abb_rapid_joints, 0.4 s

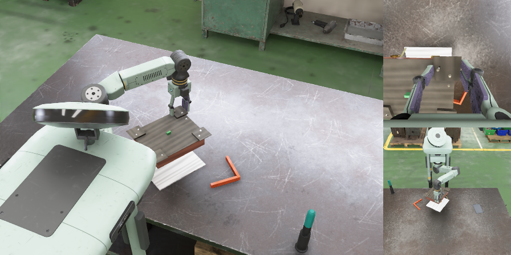R joints -46 111 85 88 69 99 -102, 755 6 207, -4 5 -100, 85 -52 -6, 58. Torso joints 613. Base. Camera -530 -610 1448, 67 29 -69, 39 -92 -1
MoveAbsJ [-46.3,111.4,84.9,88.1,69.4,98.8,-102.0], vmax, fine, tool0;
g_MoveTo 58.4;
Set_torso [613.4];
Set_base [0.0,0.0,0.0];

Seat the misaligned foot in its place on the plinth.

MoveAbsJ [-46.2,111.5,84.9,88.0,69.3,98.9,-102.0], vmax, fine, tool0;
g_MoveTo 45.2;
Set_base [-0.1,-0.1,0.0];
